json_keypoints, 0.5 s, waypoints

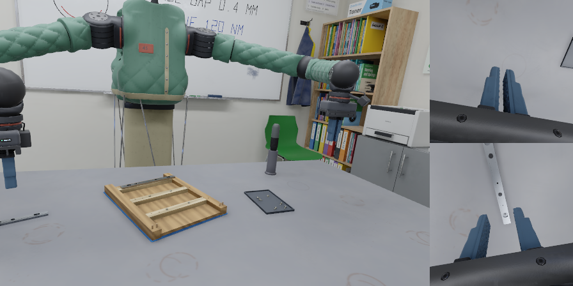R 761 -395 106, 0 0 -100, -94 -33 0, 33. L 759 522 202, -1 0 -100, -7 -100 0, 7. Camera 1452 -152 362, -91 33 -23, 33 94 7
{"right": {"points": [761.2, -395.1, 225.9, 786.3, -386.4, 105.8, 735.8, -404.1, 105.9]}, "left": {"points": [759.7, 522.5, 322.4, 758.2, 508.7, 202.5, 760.0, 535.9, 202.4]}}

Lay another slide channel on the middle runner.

{"right": {"points": [771.2, -419.3, 215.9, 796.2, -411.0, 95.8, 745.6, -428.3, 95.9]}, "left": {"points": [759.7, 522.4, 322.6, 758.1, 507.9, 202.6, 760.0, 536.5, 202.6]}}
